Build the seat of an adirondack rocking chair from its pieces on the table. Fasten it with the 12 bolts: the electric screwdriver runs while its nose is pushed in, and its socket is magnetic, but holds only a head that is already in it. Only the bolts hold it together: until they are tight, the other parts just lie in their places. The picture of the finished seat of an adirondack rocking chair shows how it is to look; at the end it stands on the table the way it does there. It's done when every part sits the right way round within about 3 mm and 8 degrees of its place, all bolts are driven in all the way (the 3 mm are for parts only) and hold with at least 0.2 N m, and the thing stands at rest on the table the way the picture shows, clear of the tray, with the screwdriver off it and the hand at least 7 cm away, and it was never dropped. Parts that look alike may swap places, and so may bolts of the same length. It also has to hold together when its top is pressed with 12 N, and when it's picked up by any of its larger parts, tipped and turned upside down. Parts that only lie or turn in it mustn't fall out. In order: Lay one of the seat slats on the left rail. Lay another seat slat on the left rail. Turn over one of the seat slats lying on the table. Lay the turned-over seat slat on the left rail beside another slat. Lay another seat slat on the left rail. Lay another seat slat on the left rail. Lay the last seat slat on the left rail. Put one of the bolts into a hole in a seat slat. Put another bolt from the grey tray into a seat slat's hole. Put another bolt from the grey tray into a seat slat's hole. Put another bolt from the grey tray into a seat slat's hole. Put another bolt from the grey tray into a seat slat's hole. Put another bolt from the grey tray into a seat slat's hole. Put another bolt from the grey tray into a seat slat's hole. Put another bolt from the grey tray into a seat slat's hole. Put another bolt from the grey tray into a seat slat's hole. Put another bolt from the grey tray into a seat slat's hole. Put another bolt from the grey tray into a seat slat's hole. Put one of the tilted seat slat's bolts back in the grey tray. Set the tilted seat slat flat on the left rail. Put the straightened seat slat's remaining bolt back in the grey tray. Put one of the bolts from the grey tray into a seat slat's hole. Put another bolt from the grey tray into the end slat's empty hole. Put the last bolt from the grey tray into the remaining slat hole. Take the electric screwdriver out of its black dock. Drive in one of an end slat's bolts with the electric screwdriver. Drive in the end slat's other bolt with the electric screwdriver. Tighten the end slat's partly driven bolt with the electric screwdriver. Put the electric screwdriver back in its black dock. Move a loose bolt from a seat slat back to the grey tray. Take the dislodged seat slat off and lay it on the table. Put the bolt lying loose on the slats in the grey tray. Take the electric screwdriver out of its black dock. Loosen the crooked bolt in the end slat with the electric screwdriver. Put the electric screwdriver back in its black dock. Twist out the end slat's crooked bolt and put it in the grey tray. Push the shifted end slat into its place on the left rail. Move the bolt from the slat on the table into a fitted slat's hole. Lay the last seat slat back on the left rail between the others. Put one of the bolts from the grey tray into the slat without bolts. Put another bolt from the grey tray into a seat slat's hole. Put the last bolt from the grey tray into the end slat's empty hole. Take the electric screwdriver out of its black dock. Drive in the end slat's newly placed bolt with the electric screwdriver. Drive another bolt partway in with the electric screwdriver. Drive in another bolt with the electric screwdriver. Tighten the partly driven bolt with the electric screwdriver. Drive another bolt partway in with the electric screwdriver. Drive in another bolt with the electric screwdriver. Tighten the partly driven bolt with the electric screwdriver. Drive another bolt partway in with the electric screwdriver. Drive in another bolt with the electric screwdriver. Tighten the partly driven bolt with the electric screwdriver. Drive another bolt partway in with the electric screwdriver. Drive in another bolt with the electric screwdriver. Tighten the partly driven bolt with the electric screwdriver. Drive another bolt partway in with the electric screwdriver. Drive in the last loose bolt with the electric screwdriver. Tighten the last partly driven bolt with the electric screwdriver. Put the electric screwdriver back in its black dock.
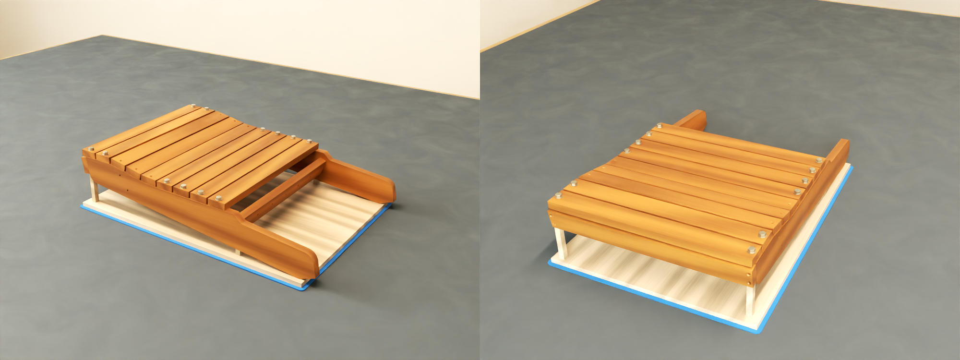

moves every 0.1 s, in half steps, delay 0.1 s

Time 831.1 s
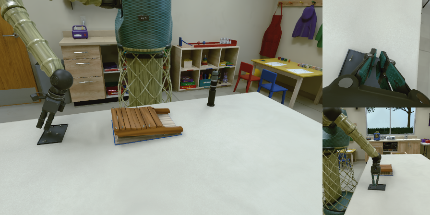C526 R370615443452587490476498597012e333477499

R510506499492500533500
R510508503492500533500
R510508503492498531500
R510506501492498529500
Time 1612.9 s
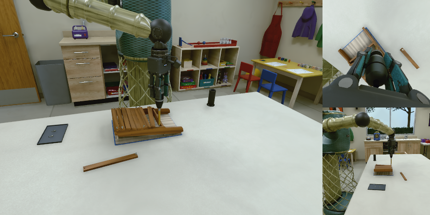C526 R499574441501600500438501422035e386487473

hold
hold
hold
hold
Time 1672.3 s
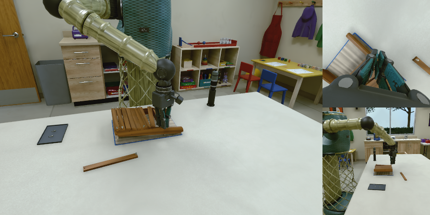C526 R503607437500600500429500430005e402493470

hold
hold
hold
hold
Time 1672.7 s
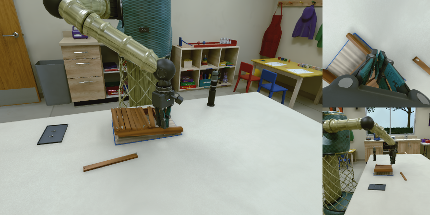C526 R503607437500600500429500430005e402493470

hold
hold
hold
hold
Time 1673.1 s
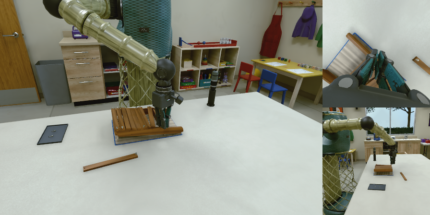C526 R503607437500600500429500430005e402493470

hold
hold
hold
hold
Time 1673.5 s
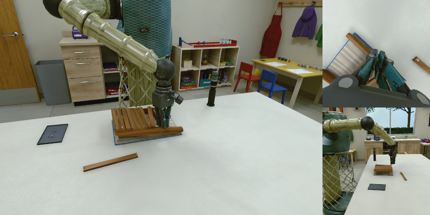C526 R503607437500600500429500430005e402493470

hold
hold
hold
hold
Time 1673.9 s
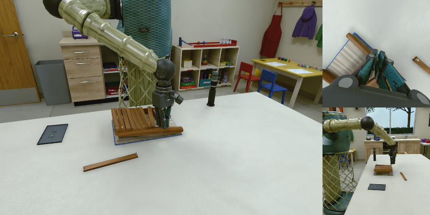C526 R503607437500600500429500430005e402493470

hold
hold
hold
hold
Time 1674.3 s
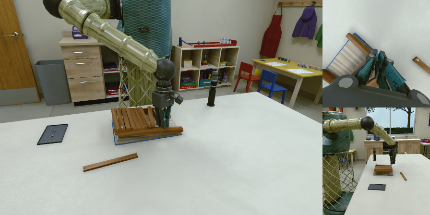C526 R503607437500600500429500430005e402493470

hold
hold
hold
hold
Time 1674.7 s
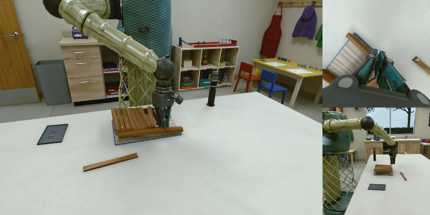C526 R503607437500600500429500430005e402493470

hold
hold
hold
hold
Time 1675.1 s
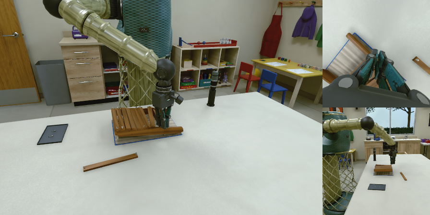C526 R503607437500600500429500430005e402493470

hold
hold
hold
hold
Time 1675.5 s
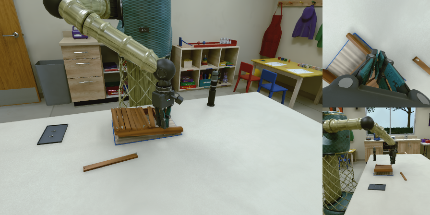C526 R503607437500600500429500430005e402493470

hold
hold
hold
hold
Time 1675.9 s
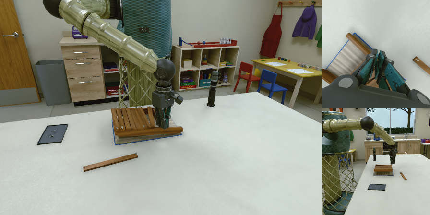C526 R503607437500600500429500430005e402493470

hold
hold
hold
hold
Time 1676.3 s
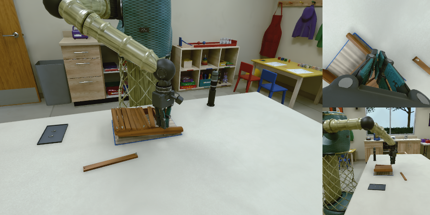C526 R503607437500600500429500430005e402493470

hold
hold
hold
hold
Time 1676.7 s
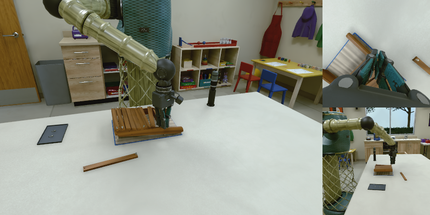C526 R503607437500600500429500430005e402493470

hold
hold
hold
hold
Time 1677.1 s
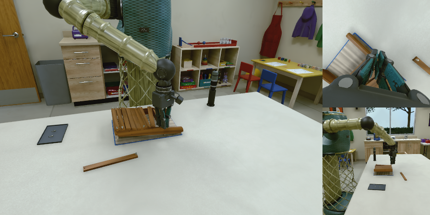C526 R503607437500600500429500430005e402493470

hold
hold
hold
hold
